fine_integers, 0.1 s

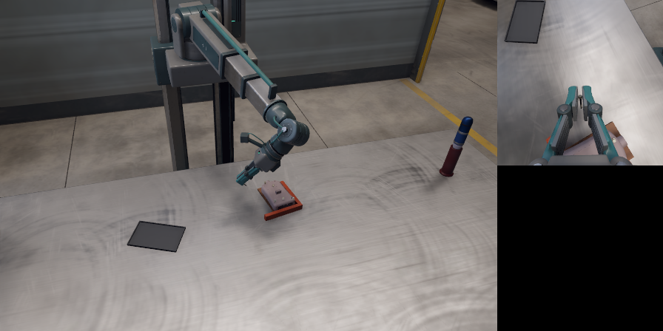R 663 24 104, -18 -62 -77, -95 30 -2, 6. Base. Camera 1572 -205 888, -76 21 -62, 26 97 1
66272,2431,10392,14860,-20506,5703,599,0,0,0

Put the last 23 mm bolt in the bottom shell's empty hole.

65453,5404,10858,15499,-18486,7273,0,0,-23,0
